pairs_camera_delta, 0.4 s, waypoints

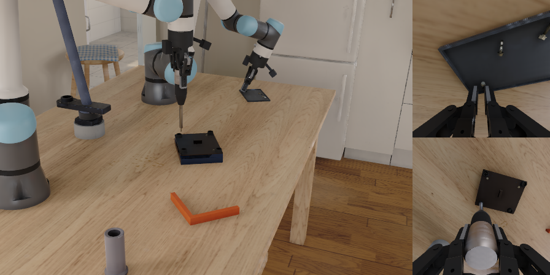R -78 -179 1510, -2 92 39, 42 36 -83, 37. L 166 -221 2111, -41 83 38, -12 36 -92, 10. Camera 658, 2 -92 -39

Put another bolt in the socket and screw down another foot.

R: position x=+1 y=-1 z=+0 grip=-10 | L: rotation rx=-0.1 ry=-0.1 rz=+0.0 grip=-10
